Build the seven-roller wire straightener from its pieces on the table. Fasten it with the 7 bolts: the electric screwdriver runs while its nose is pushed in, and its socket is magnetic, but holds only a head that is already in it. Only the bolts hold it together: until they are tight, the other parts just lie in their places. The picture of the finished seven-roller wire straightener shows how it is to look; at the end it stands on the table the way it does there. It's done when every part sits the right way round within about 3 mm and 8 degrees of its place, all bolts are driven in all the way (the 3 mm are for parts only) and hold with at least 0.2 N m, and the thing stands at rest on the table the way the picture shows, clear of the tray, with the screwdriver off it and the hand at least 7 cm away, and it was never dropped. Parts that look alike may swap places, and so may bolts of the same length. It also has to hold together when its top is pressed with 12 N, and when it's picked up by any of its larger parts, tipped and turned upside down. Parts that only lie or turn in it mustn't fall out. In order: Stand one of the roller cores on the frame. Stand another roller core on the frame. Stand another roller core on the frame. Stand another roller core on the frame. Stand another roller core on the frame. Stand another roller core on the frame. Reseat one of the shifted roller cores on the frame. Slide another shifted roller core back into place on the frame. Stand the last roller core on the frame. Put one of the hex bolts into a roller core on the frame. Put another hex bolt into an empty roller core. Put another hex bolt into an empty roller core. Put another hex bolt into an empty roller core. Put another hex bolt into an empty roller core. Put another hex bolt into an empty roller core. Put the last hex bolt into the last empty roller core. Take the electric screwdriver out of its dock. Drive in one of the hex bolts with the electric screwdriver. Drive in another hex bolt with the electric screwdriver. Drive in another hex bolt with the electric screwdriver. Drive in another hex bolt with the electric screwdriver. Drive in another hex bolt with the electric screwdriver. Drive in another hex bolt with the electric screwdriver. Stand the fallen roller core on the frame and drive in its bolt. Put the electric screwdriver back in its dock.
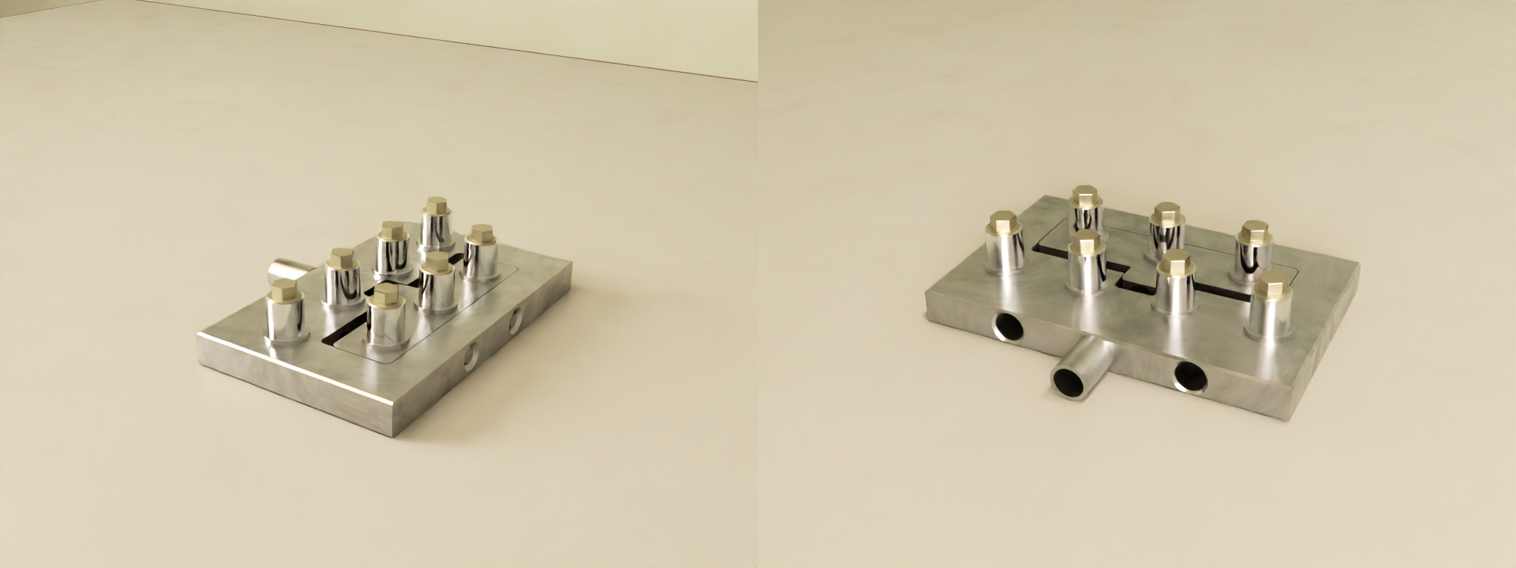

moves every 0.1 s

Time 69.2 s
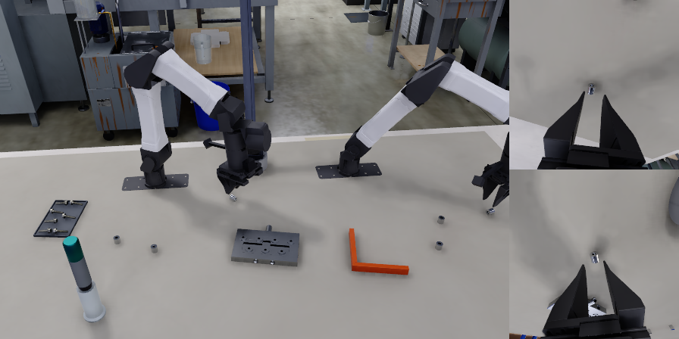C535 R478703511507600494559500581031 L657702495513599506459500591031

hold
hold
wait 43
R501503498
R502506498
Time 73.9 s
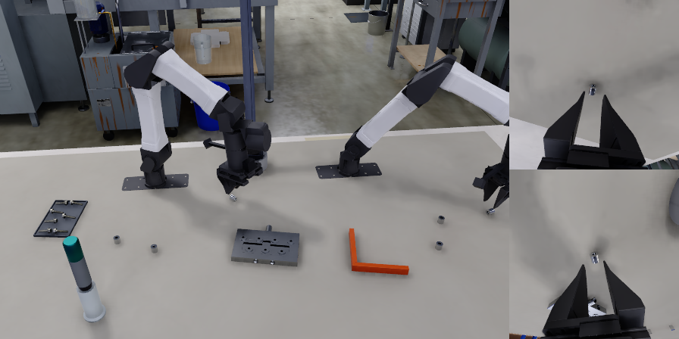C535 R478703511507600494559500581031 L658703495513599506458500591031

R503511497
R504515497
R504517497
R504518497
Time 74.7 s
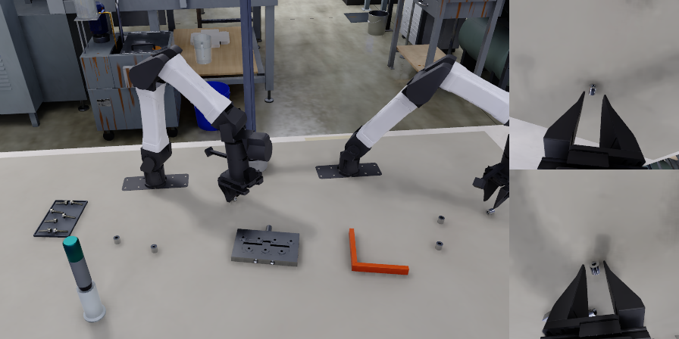C535 R478711511506600495559501581031 L658703495513599506458500591031

hold
hold
hold
hold
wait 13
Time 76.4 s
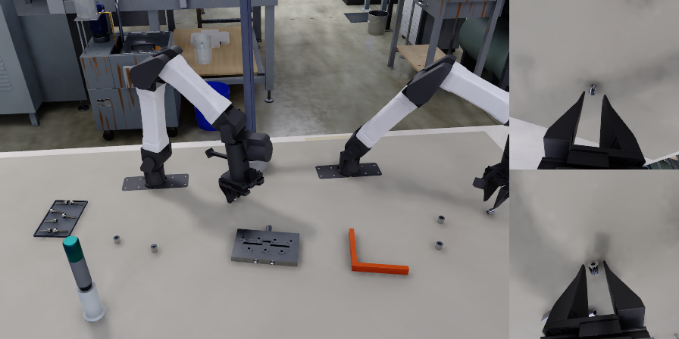C535 R479711511507600494559500581031 L658703495513599506458500591031

R500501499499501500495
hold
R500501498499501500495
R500501498
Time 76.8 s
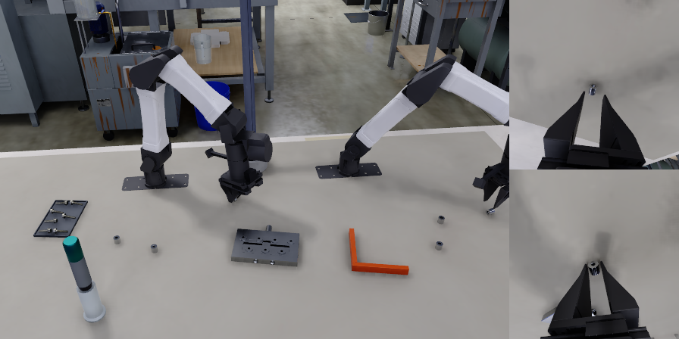C535 R478711511507600494559501581022 L658703495513599506458500591031

R500501498499501500495
hold
R500501499499500500495
hold
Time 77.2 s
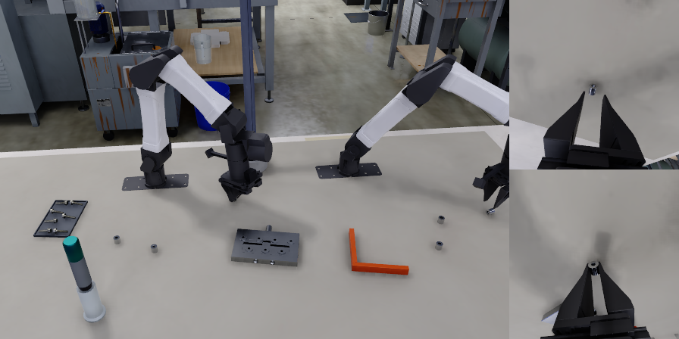C535 R478711511507600494559501581015 L658703495513599506458500591031

R500501499499500500495
hold
R500501498
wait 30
R500500498
R500498499
R500494499
R500489499
R501484498
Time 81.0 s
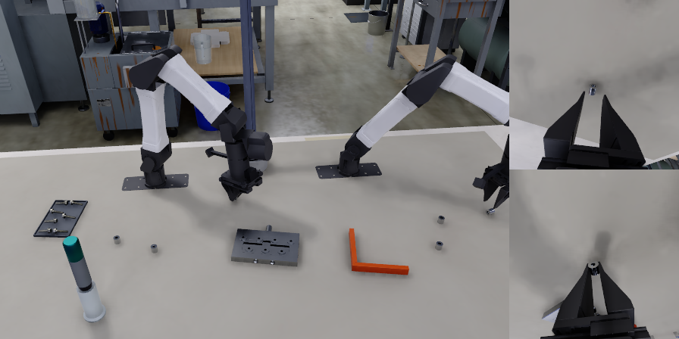C535 R479710511508599494559500581015 L658703495513599506458500591031

R502480498
R506482497
R511486495500498502500
R514495493500498502500
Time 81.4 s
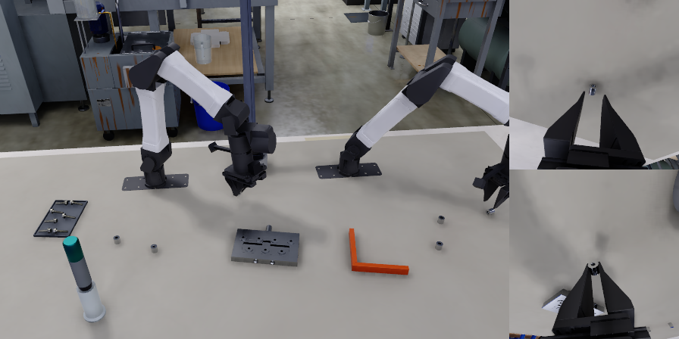C535 R482705510509599493559500581015 L658703495513599506458500591031

R514504493500497502500
R511510494
R507511496
R505510497
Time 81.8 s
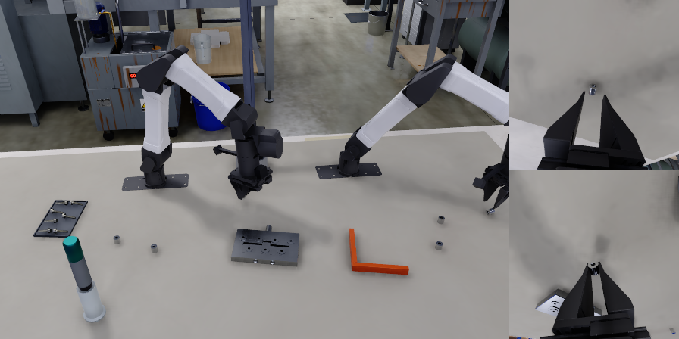C535 R485707508507600494557501582015 L658703495513599506458500591031

hold
hold
hold
hold
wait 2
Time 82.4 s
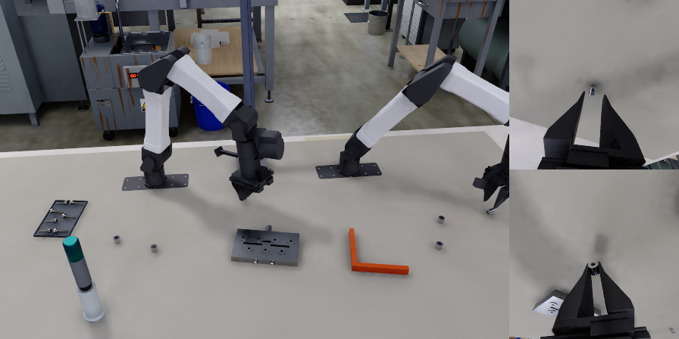C535 R486708508508600494557501582015 L658703495513599506458500591031

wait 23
R500502499
R500503499
R500505499
R500507499
R500509499
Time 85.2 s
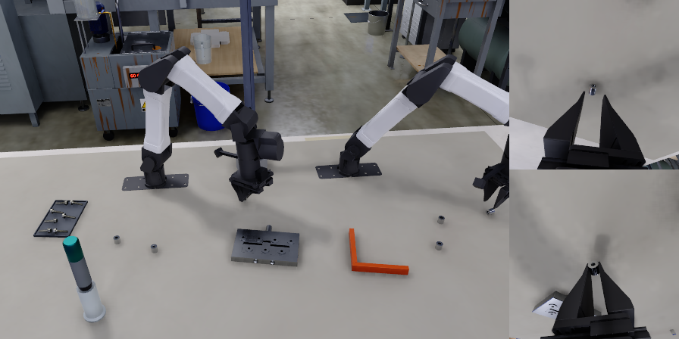C535 R486709508507600494557501582015 L658703495513599506458500591031

R501510499
R501510498
R502509498499499499500
hold
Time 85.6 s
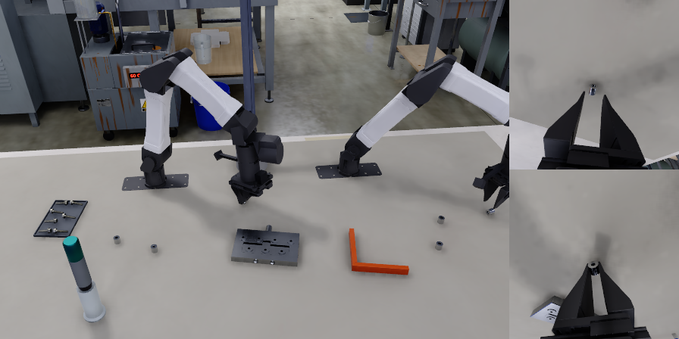C535 R485711508507600494557501582015 L658703495513599506458500591031

hold
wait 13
R502504498499499499515
R502504498499499499504
hold
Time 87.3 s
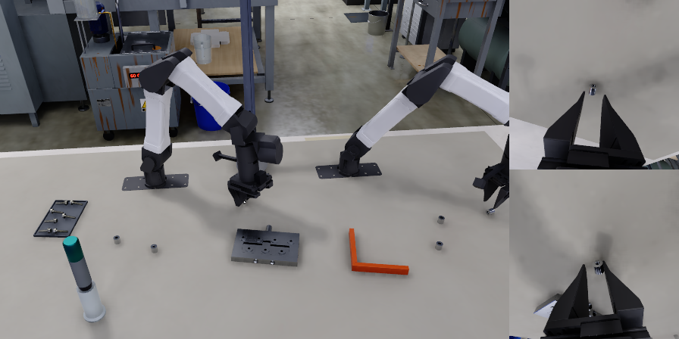C535 R485711508507600494557502582022 L658703495513599506458500591031

hold
hold
hold
R503504499500500499512
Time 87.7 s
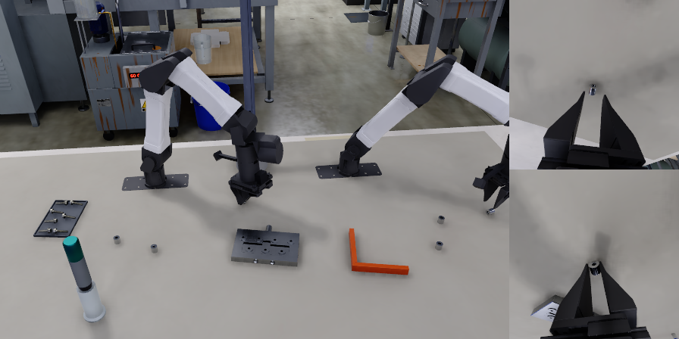C535 R485711508507600494557501582019 L658703495513599506458500591031

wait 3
R506504503
R506502503
R506499503
R506493503
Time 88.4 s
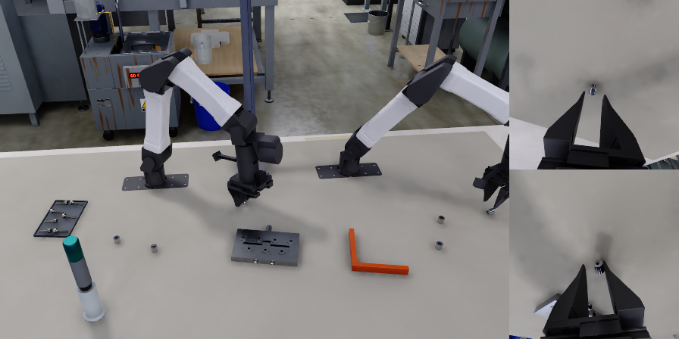C535 R484711507506600492556503583031 L658703495513599506458500591031

R506487503
R504482502500500497500
R501480503499500497500
R498482503495499494500
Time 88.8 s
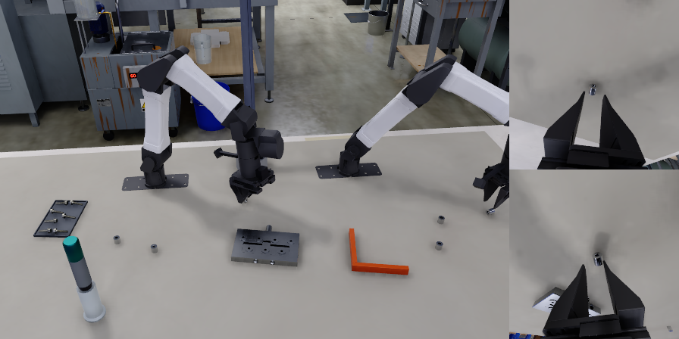C535 R486708507509599492556502583031 L658703495513599506458500591031

R498486502492499490500
R498491501488499486500
R501494497484499482500
R505495495482500479500
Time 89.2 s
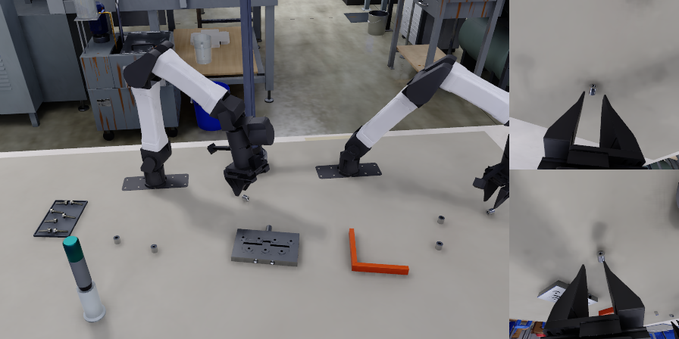C535 R484704509519597485554502584031 L658703495513599506458500591031

R508495492480501477500
R510494491480502475500
R511493491480502474500
R512492491481503473500
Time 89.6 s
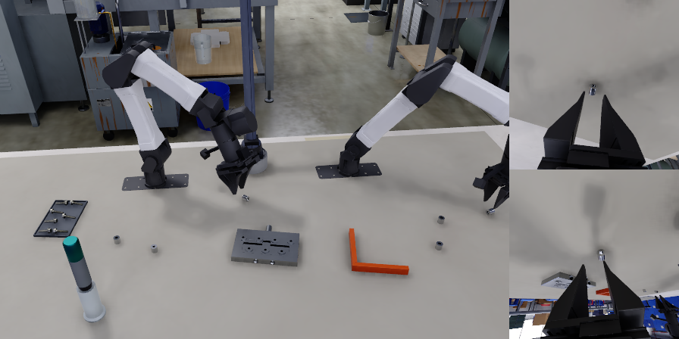C535 R483704510535589472553505584031 L658703495513599506458500591031

R512493491483503474500
R512498490486504478500
R512502491489504482500
R512504492
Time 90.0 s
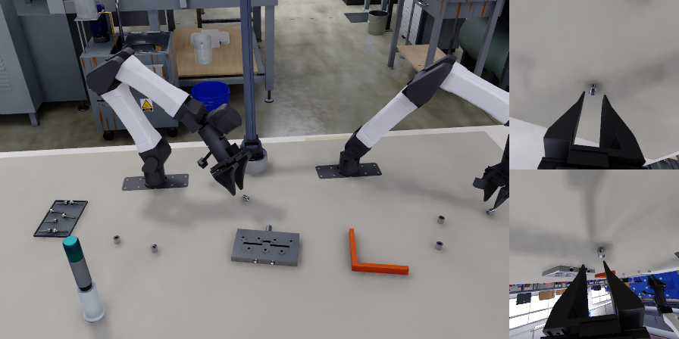C535 R483706509553575460555506583031 L658703495513599506458500591031

R511503493495502490500
R510500494
R508499495
R506498497498501496500
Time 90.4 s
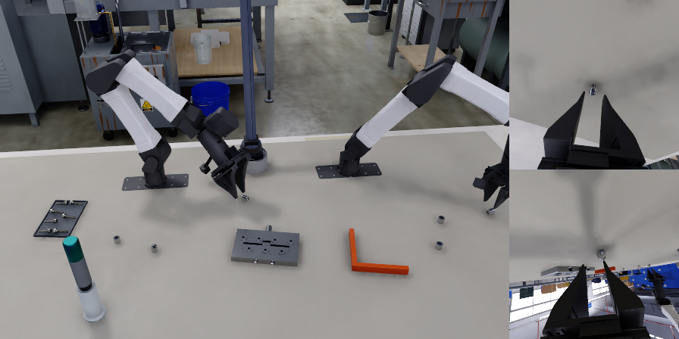C535 R484707508556570457556506582031 L658703495513599506458500591031

hold
hold
hold
hold
hold
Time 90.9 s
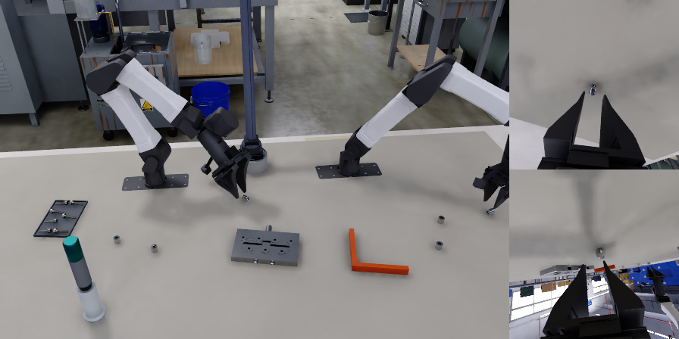C535 R485707508558569456557505582031 L658703495513599506458500591031

R501499498
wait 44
R502499499
R505499501
R508499503
R510498505
R511496504
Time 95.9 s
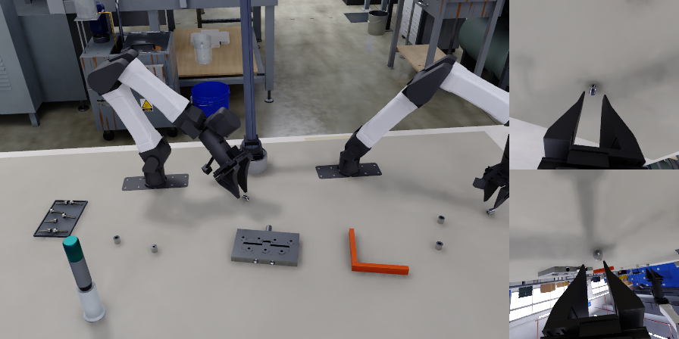C535 R486707509558569457556506583031 L658703495513599506458500591031

hold
hold
hold
hold
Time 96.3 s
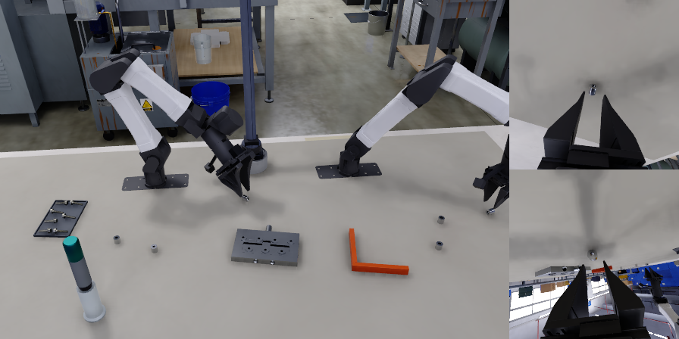C535 R488707510558569456556506583031 L658703495513599506458500591031

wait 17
R502498499
R502500499
R501503499
R500507499
R499511499
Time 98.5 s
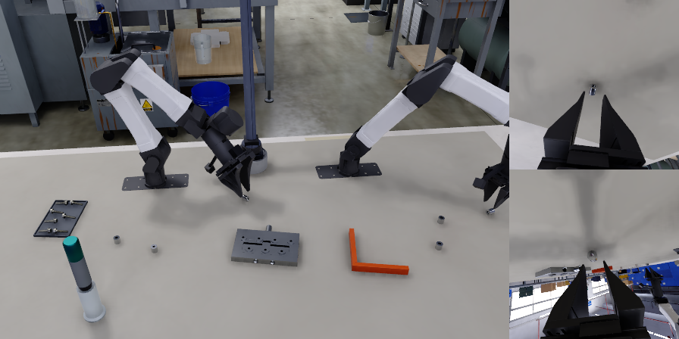C535 R488708510558569456556506582031 L658703495513599506458500591031

R500511499
R502508499
R504504498
hold
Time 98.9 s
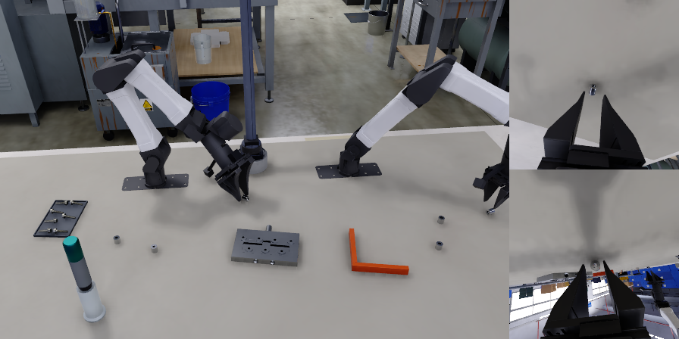C535 R487712511557570456556506582031 L658703495513599506458500591031

hold
hold
hold
hold
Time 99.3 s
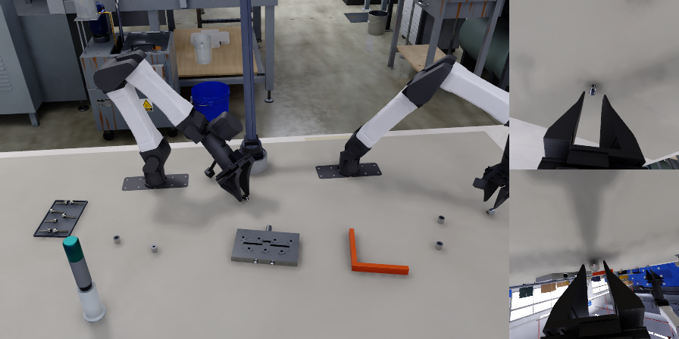C535 R488712510558569456556505582031 L658703495513599506458500591031

hold
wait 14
R501499499500501499495
hold
R501499499500501499495
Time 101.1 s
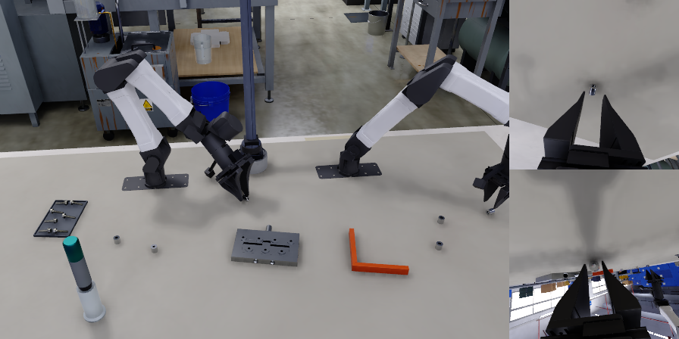C535 R488712510558569456557505582021 L658703495513599506458500591031

hold
R501499499500501499495
hold
R501499499500501499495
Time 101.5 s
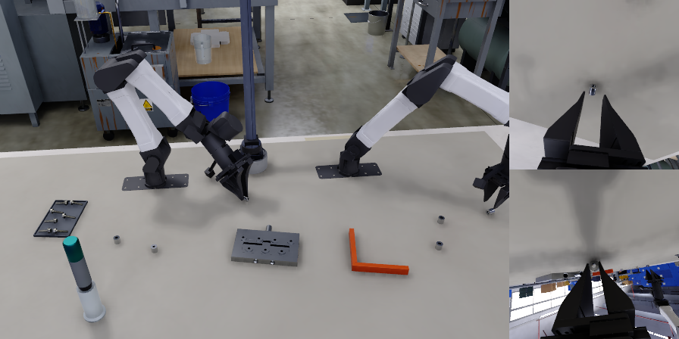C535 R487712510558569456557505582016 L658703495513599506458500591031

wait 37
R501498499
R501496499
R501491499
R501485500
R501481499499500501500
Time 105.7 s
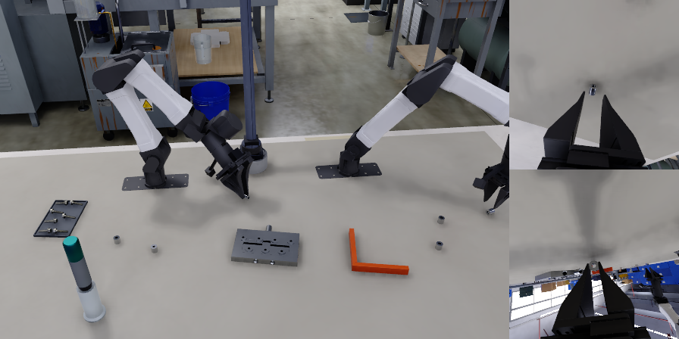C535 R488709510559567455557505582015 L658703495513599506458500591031

R500481498498500504500
R500485495496498509500
R500490491494496515500
R501496487491493520500
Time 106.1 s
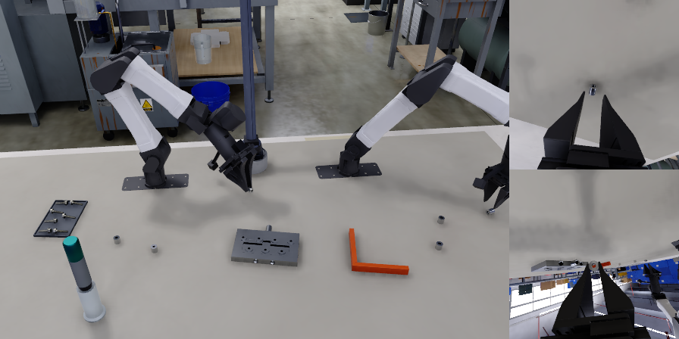C535 R491703509558568455556507583015 L658703495513599506458500591031

R502499484489490524500
R503500482488488526500
R503500480487487527500
R503499480488487528500
